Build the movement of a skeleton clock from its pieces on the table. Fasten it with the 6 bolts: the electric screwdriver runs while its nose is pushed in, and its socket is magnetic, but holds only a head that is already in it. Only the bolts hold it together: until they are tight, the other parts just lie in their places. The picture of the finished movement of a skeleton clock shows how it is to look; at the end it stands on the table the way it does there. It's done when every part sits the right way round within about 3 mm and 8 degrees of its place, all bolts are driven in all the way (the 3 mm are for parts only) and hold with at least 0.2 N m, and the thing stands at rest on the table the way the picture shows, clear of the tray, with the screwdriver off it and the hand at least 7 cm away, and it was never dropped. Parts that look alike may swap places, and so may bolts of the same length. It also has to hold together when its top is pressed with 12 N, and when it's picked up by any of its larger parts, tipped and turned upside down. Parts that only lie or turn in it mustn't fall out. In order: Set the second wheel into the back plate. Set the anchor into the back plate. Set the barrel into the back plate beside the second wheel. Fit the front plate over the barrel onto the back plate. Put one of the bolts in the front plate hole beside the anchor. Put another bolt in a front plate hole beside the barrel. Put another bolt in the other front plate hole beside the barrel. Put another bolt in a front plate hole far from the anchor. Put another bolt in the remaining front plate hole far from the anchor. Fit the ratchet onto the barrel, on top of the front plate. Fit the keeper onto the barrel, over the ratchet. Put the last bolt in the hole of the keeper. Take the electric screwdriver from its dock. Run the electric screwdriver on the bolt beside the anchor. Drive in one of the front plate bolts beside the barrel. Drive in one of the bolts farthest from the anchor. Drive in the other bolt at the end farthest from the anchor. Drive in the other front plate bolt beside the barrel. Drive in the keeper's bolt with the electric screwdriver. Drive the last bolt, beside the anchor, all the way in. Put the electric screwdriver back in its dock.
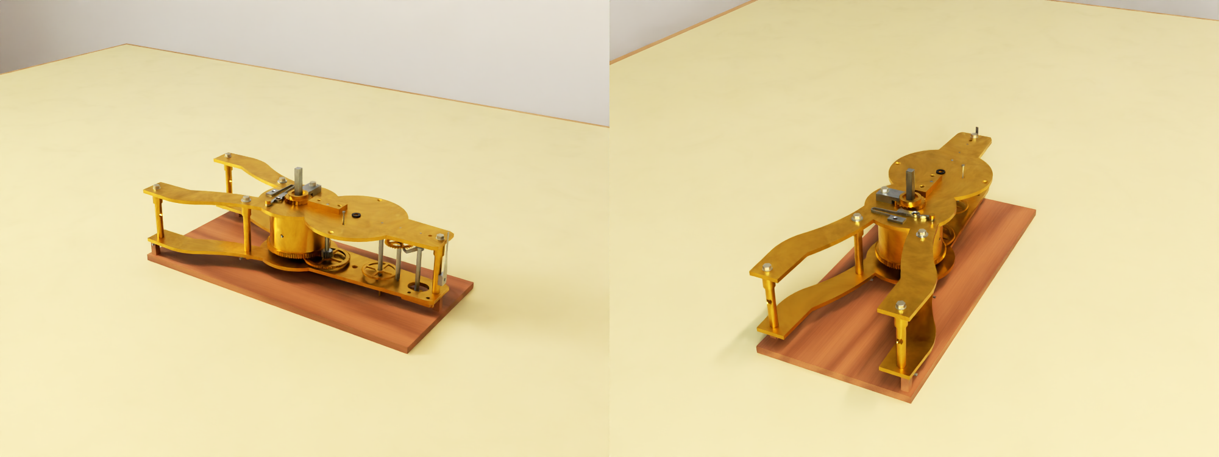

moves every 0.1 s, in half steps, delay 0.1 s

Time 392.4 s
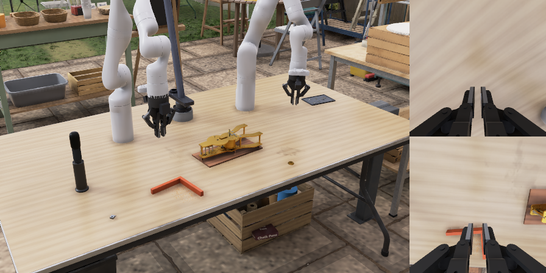C526 R454678627504600502580495559014e429545678 L605692749497600502400497509009e583546779

L569506584501476498500
L567506583501478498500
L566508584503478499500
L566508584503478499500
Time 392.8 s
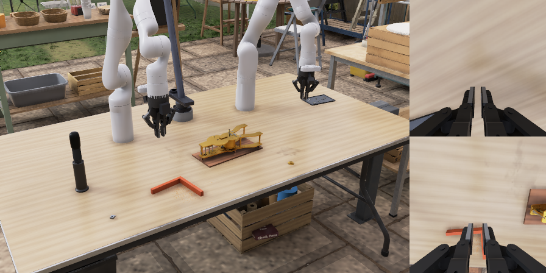C526 R454678627504600502580495559014e429545678 L622694770497600502401498490009e589548790

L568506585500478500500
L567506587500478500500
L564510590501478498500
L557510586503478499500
